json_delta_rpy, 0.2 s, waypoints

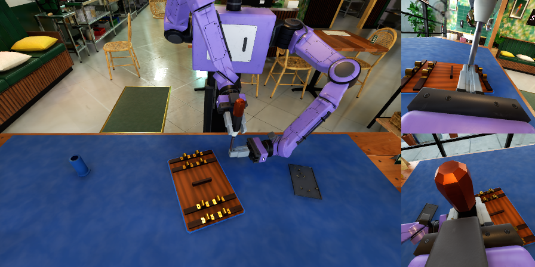R 515 30 229, 84 22 -49, 26 -97 0, 35. L 501 34 99, 26 -97 0, -97 -26 0, 3. Base. Camera 989 -58 634, -74 -5 -68, -9 100 2

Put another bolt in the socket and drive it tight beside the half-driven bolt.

{"right": {"position": {"x": -0.5, "y": -0.1, "z": 0.8}, "grip": 0.28}, "left": {"position": {"x": -0.4, "y": 1.2, "z": 3.6}, "grip": 0.06}}
